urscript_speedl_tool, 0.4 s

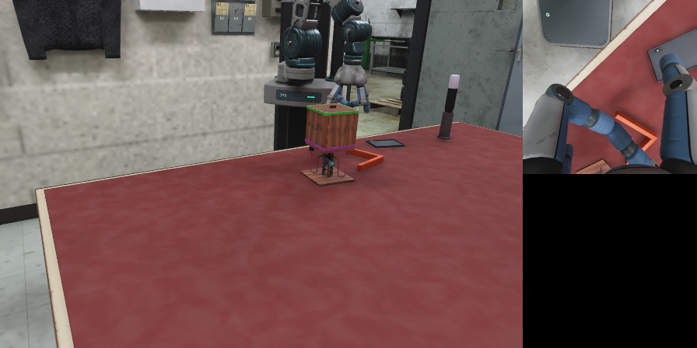R 299 283 1365, -1 100 3, 54 3 -84, 0, tips 0 -7 126, 97 0 156, 0 7 127, -98 0 155. Base. Camera 1169, 1 36 93, 100 -2 0

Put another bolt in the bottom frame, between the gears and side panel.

speedl(in_tool([-0.180, 0.052, -0.070, -0.02, 0.01, 0.09]), a=5)
rq_move(255)
set_thumb([0.000, 0.000, 0.000])
set_index([0.000, 0.000, 0.000])
set_middle([0.000, 0.000, 0.000])
set_ring([0.000, 0.000, 0.000])
set_base([0.000, 0.000, 0.000])
